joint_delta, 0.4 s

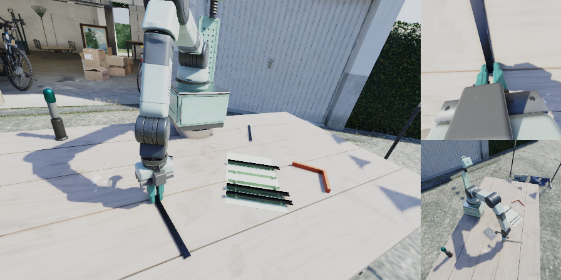R joints 35 62 4 96 -9 23 -33, 424 -295 14, 0 0 -100, 15 -99 0, 14. Camera 861 -373 451, -77 43 -47, 43 90 11

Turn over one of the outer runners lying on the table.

R486483490493500544509497
